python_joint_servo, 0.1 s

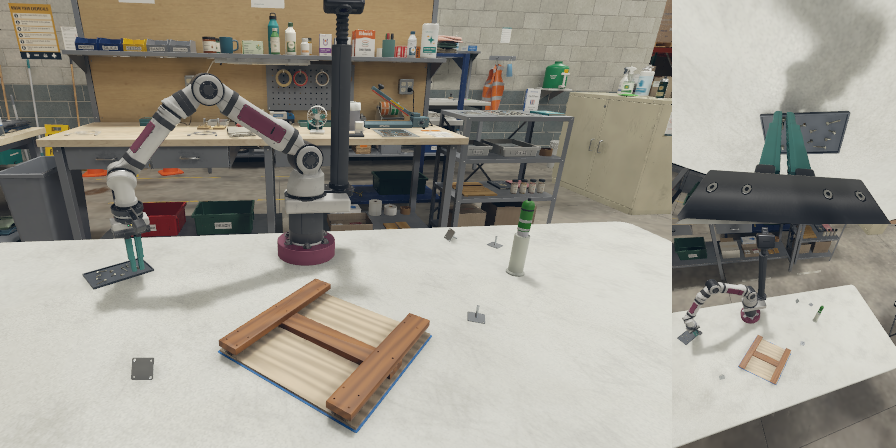R joints 73 48 91 -23 48 74, 104 -443 794, -11 -5 -99, 47 -88 -1, 6. Camera 1093 -66 1278, -92 13 -36, 13 99 2
arm.servo_j([1.276, 0.845, 1.582, -0.401, 0.831, 1.293])
arm.gripper.move(0.006)

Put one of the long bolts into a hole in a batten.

arm.servo_j([1.234, 0.805, 1.623, -0.277, 0.879, 1.186])
arm.gripper.move(0.000)
